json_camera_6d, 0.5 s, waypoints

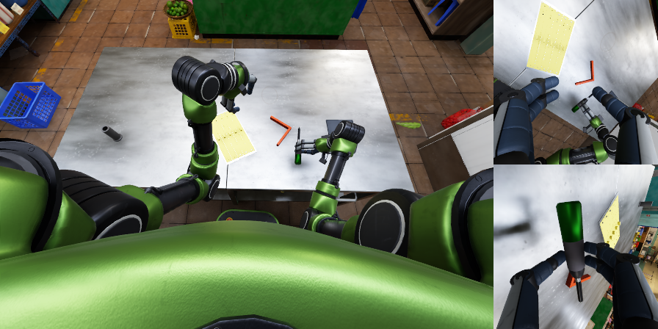R 250 -70 814, -71 9 70, -68 -31 -66, 23, tips 0 -22 145, 12 18 145, -12 19 146. L -16 -215 563, 15 1 99, 71 -69 -10, 50, tips 0 34 145, 12 -33 146, -12 -33 146. Base. Camera 1577, 0 -36 -93
{"right": {"position": [0.250, -0.070, 0.814], "rotation": [-0.158, 0.947, -0.280, -0.683, -0.309, -0.662], "gripper": 0.023, "thumb": [0.000, -0.022, 0.145], "index": [0.012, 0.018, 0.145], "middle": [-0.012, 0.019, 0.146]}, "left": {"position": [-0.016, -0.215, 0.563], "rotation": [-0.684, -0.721, 0.112, 0.714, -0.693, -0.099], "gripper": 0.050, "thumb": [0.000, 0.034, 0.145], "index": [0.012, -0.033, 0.146], "middle": [-0.012, -0.033, 0.146]}, "base": [0.000, 0.000, 0.000]}

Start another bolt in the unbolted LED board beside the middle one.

{"right": {"position": [0.114, -0.056, 0.770], "rotation": [-0.447, 0.731, -0.516, -0.177, -0.638, -0.750], "gripper": 0.008, "thumb": [0.000, 0.000, 0.136], "index": [0.012, 0.001, 0.138], "middle": [-0.012, 0.003, 0.140]}, "left": {"position": [-0.016, -0.215, 0.563], "rotation": [-0.684, -0.721, 0.112, 0.714, -0.693, -0.100], "gripper": 0.050, "thumb": [0.000, 0.034, 0.145], "index": [0.012, -0.033, 0.146], "middle": [-0.012, -0.032, 0.147]}, "base": [0.000, 0.000, 0.000]}
